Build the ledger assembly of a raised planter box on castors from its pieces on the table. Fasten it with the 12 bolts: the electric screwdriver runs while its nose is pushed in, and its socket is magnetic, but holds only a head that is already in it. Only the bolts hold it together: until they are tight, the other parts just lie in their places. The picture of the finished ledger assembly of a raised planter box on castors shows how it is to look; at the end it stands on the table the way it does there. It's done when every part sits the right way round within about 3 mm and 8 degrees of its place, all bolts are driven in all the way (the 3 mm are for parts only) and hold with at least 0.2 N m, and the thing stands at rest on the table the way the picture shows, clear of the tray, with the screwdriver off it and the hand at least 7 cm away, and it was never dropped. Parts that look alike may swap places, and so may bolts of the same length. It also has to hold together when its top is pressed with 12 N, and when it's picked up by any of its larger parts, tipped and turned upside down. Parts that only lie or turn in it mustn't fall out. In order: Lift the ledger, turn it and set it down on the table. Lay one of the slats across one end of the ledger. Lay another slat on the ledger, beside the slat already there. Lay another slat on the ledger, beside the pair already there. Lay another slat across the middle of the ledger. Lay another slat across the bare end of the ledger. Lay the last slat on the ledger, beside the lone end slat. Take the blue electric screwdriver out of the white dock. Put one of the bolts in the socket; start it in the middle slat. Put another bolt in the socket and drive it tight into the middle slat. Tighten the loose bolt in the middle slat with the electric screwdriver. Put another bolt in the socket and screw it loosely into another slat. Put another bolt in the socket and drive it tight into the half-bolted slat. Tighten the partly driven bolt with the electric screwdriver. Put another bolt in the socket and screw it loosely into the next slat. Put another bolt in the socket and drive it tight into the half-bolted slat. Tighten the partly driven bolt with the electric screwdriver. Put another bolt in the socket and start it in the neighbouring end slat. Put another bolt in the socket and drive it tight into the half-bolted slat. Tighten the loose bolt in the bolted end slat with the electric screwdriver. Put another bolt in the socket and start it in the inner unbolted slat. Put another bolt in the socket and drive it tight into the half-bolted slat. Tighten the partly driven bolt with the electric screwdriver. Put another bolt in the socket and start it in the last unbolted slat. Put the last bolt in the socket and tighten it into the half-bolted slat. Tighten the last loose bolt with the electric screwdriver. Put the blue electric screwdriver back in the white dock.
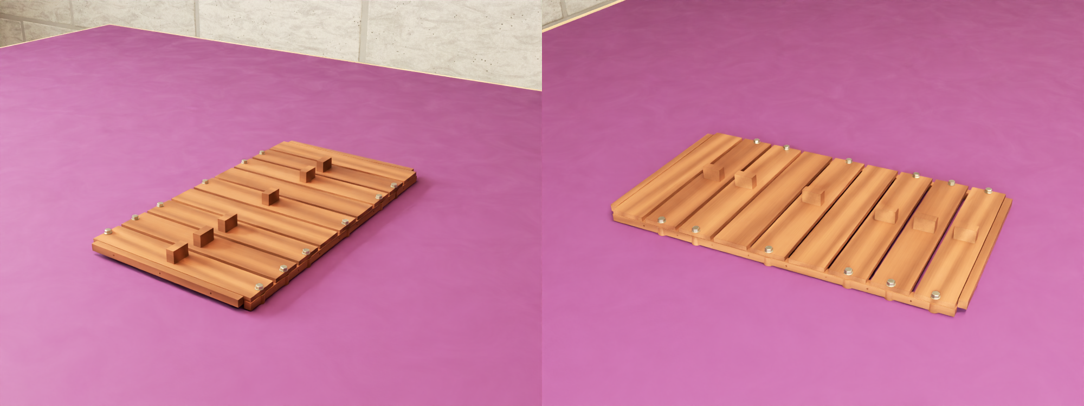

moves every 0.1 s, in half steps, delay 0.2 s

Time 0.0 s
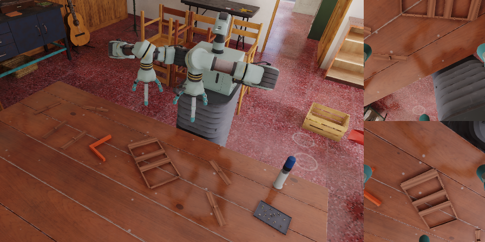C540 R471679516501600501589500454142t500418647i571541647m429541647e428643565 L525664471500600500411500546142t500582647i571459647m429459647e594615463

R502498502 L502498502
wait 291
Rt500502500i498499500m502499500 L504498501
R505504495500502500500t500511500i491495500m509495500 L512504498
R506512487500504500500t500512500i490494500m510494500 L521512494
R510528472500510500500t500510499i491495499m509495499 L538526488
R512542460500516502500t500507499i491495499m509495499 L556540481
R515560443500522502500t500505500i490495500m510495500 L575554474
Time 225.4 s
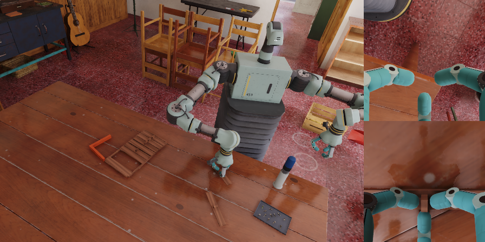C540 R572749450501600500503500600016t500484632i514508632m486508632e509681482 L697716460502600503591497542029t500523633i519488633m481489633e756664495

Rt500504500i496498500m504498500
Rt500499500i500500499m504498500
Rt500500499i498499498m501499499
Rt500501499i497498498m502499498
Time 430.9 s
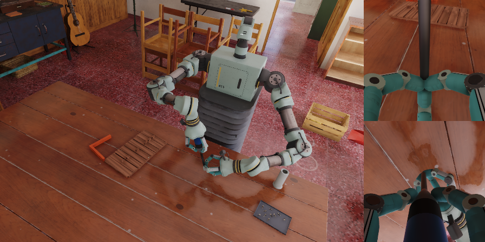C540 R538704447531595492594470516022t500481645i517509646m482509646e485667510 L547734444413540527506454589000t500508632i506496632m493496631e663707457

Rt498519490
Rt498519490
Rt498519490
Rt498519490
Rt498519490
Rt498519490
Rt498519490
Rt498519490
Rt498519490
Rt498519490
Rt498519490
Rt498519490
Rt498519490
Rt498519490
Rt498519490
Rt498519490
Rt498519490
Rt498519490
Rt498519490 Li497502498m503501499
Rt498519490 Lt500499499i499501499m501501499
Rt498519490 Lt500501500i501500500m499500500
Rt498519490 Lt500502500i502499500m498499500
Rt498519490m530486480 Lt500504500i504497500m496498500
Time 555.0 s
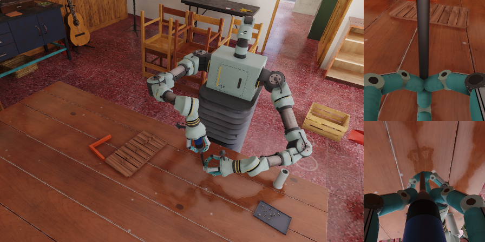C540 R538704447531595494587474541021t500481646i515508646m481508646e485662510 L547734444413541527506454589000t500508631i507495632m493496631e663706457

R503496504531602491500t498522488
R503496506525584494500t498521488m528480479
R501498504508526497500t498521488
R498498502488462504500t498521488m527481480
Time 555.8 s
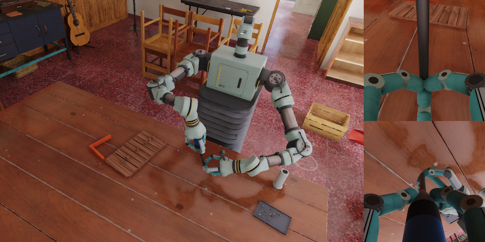C540 R538705447532595494595468498022t500481646i515508646m481508646e485666510 L547734444413541527506454589000t500508632i507495632m494496631e663706457

R499496504502508500500t498521488
Rt498522488m527481480
Rt498522487
Rt498522488
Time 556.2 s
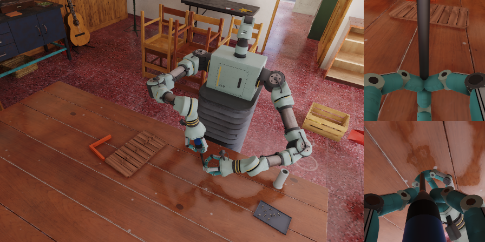C540 R538705447532595494594469516022t500481646i515508646m481508646e485664510 L547734444413541527506454589000t500508632i507495632m494496631e663706457

Rt498522488m528481479
Rt498522488
Rt498522488m527481480
Rt498522488
Rt498522488
Rt498522488
Rt498522488
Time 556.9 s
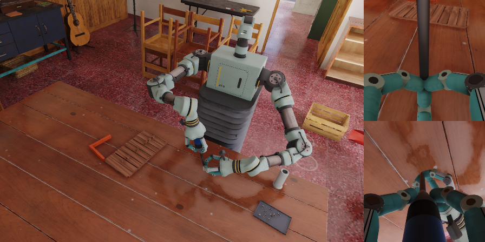C540 R538705447532595494594469515022t500481646i515508646m481508646e485664510 L547734444413541527506454589000t500508632i507495632m494496631e663706457

Rt498522488
Rt498522488
Rt498522488
Rt498522488
Rt498522488
Rt498522488
Rt498522488
Rt498522488
Rt498522488m528481480
Rt498522488
Rt498522488
Rt498522488
Rt498522488
Rt498522488
Rt498522488 Lt500499500i499501499m501501500
Rt498522488 Lt500501500i501500500m499500501
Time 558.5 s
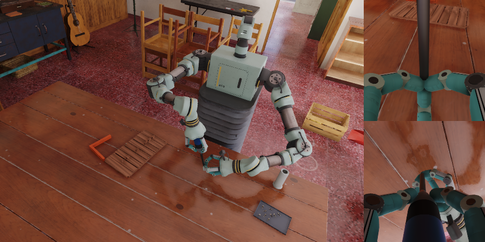C540 R538705447532595494594469515021t500481646i515508646m481508646e485664510 L547734444413541527506454589000t500508632i507495632m494496631e663706457

Rt498522488m528481479 Lt500505501i504498501m496498501
Rt498521488
Rt498521488 Lm497498501
Rt498521488
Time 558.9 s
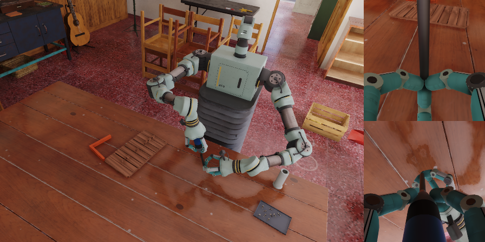C540 R538705447532595494594469515021t500481646i515508646m481508646e485664510 L547734444413541527506454589005t500511632i509494632m491495632e663706457

Rt498522488 Lt500502500i503499500m497498500
Rt498522488
Rt498522488
Rt498521488
R499494504t498521488
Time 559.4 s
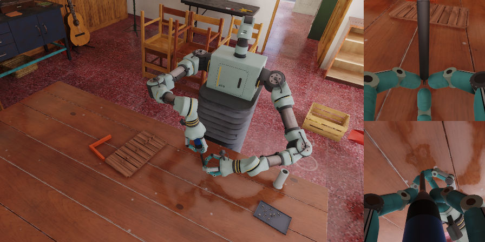C540 R538705447532595494594469515022t500481646i515508646m481508646e485664510 L547734444413541527506454589013t500514633i513493633m487493632e663706457

R499492504t498522488
R499488504t498522488 L502496502
R497482505t498522488 L508494501
R493476505t498521488 L514490500
R493476505t498521488 L518488499
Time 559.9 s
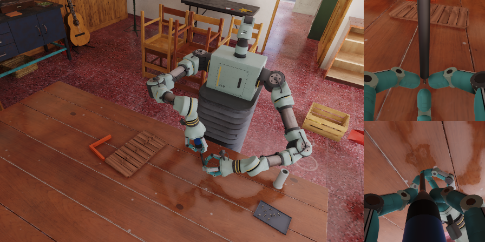C540 R538704447532595494594469515022t500481646i515508646m481508646e485664510 L547734444413541527506454589014t500515633i513493633m487493632e663706457

R495480505t498522488 L516490497
Rt498522488
R498492502t498522488 L502496502
Rt498521488
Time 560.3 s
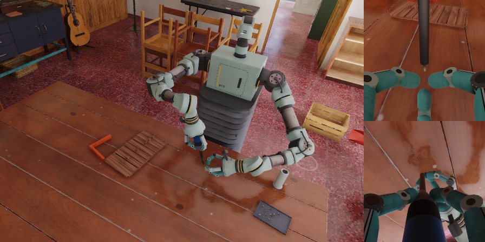C540 R537701447532595494594469515022t500481646i515508646m481508646e484662510 L550733443413541527506454589014t500515633i513493633m487493632e665705457

Rt498521488
Rt498522488
Rt498522488
Rt498522488
Rt498521488
Rt498521488
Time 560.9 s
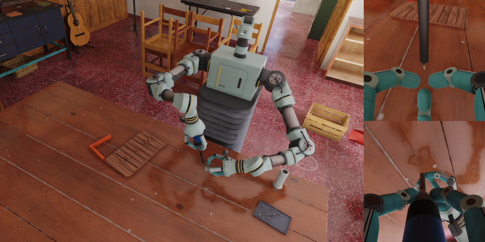C540 R537701447532595494594469515022t500481646i515508646m481508646e484662510 L550733443413541527506454589014t500515633i513493633m487493632e665705457

Rt498522488
Rt498522488
Rt498522488
Rt498521488
Rt498521488
Rt498522488
Rt498522488
Rt498522488
Rt498521488
Rt498521488
Rt498522488
Rt498522488
Rt498522488
Rt498521488
Rt498521488
Rt498522488
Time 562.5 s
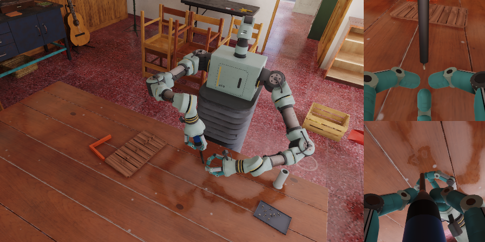C540 R537701447532595494594469515022t500481646i515508646m481508646e484662510 L550733443413541527506454589014t500515633i513493633m487493632e665705457

Rt498522488
Rt498522488
Rt498521488
Rt498521488
Rt498522488
Rt498522488
Rt498522488
Rt498521488
Rt498521488
Rt498522488
Rt498522488
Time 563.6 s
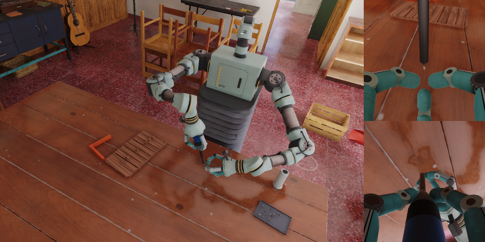C540 R537701447532595494594469515022t500481646i515508646m481508646e484662510 L550733443413541527506454589014t500515633i513493633m487493632e665705457

Rt498522488
Rt498521488
Rt498521488
Rt498522488
Rt498522488
Rt498522488
Rt498521488
Rt498521488
Rt498522488
Rt498522488
Rt498522488
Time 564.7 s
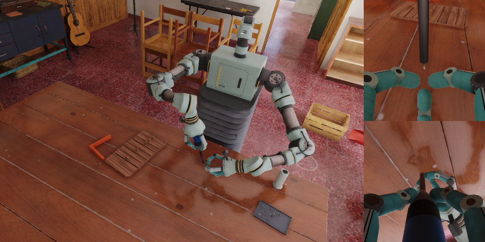C540 R537701447532595494594469515022t500481646i515508646m481508646e484662510 L550733443413541527506454589014t500515633i513493633m487493632e665705457

Rt498521488
Rt498521488
Rt498522488
Rt498522488
Rt498522488
Rt498521488
Rt498521488
Rt498522488
Rt498522488
Rt498522488
Rt498521488
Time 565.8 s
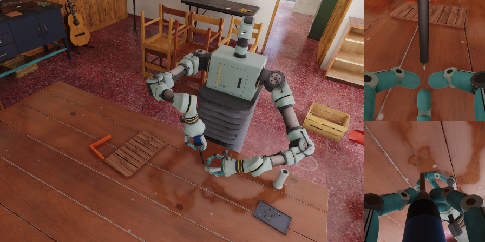C540 R537701447532595494594469515022t500481646i515508646m481508646e484662510 L550733443413541527506454589014t500515633i513493633m487493632e665705457

Rt498521488
Rt498522488
Rt498522488
Rt498522488
Rt498521488
Rt498521488
Rt498522488
Rt498522488
Rt498522488
Rt498521488
Rt498521488m528481480
Rt498522488i480488487
Rt498522488m528481479
Rt498522488
Rt498521488
Rt498521488m528481480
Rt498522488
Rt498522488m528481479
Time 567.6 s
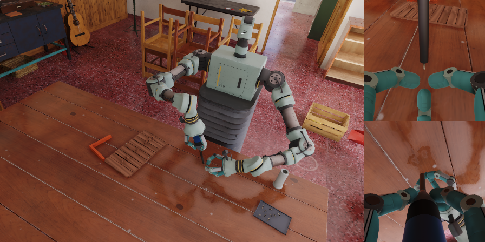C540 R537701447532595494594469515022t500481646i515508646m481508646e484662510 L550733443413541527506454589014t500515633i513493633m487493632e665705457

Rt498522488
Rt498521488m528481480
Rt498521488
R497496505t498522488 L500496502
R491496510498494502500t498522488 L506496497509496494500
R482498515497488505500t498522488 L513498492518490487500
R468500526495478509500t498521488 L523498480536478474500
R453502534492470511500t498521488 L534500470552468461500
R438504545490458514500t498522488m528481479 L546500458569454448500
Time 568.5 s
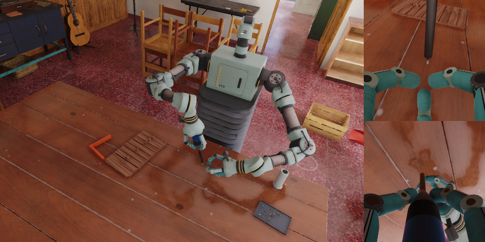C540 R536701448531595494594471519021t500481646i515508646m481508646e484661511 L551733442414543527501448586014t500515633i513493633m487493632e666704457

R427508550490450516500t498522488 L554502448577442441500
R422510553493446517500t498521488 L558500444581432438500
R420510556493446517500t498521488m528481480 L560500444579426438500
R422510555495444517500t498522488e459486547 L560500444575420439500
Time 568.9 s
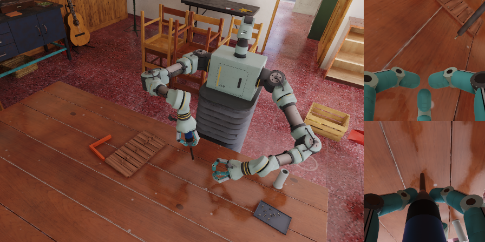C540 R525703455524597496588480543021t500481646i515508646m481508646e477659517 L560734434422557524462425554014t500515633i513493633m487493632e668696453

R422510557495444517500t498522488 L560502444571416440500
R422510555497444517500t498522488m528481479 L560500444567412440500
R420512558497444517500t498522488 L560502444563408441500
R420510556499444516500t498522488 L560502446558402444500
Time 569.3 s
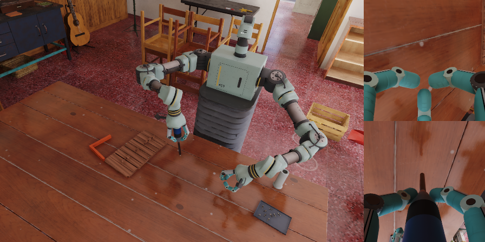C540 R511705464515599498570490570021t500481646i515508646m481508646e469656526 L570735424435573520424435493014t500515633i513493633m487493632e669686449

R422510557501444516500t498522488m528481480 L558502446552398445500
R428510552502448514500t498522488 L558502448546396448500
R435512547502452514500t498522488 L558502446540392449500
R447514537502462510500t498522488 L558504444534390450500
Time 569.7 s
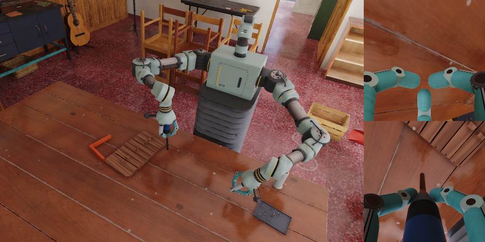C540 R497708474506600501544497590021t500481646i515508646m481508646e463652535 L581737414452586515432474432014t500515633i513493633m487493632e667679446

R460518527501472508500t498522488 L556504444529388453500
R477520518501484504500t498522488 L556502444523386456500
R489520510500492502500t498522488 L556502446517384457500
R499516506t498522488 L556504448512384460500
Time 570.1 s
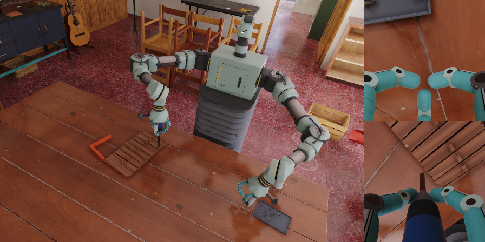C540 R488712480500600502523498597021t500481646i515508646m481508646e459651543 L591738404471595509486505401014t500515633i513493633m487493632e663674444

R502510502t498522488 L555506450506390463500
R502504502t498522488 L548512460501406469500
Rt498522488 L535514468498426476500
Rt498522488 L523516480497452484500
